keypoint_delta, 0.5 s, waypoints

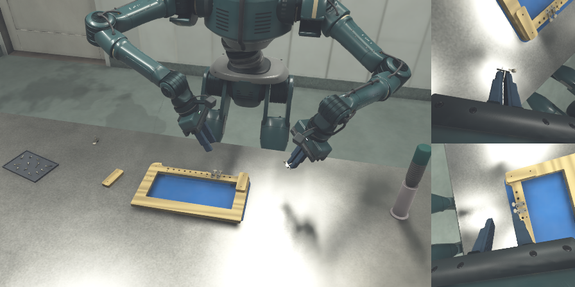R -19 727 955, 46 88 -11, -23 0 -97, 33. L 216 730 869, -35 92 14, -41 -29 86, 4. Base. Camera 832, 0 61 80, 100 0 0

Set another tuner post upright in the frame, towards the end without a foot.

R455495540569441484569441484 L444514549431439529410439534 B500500500
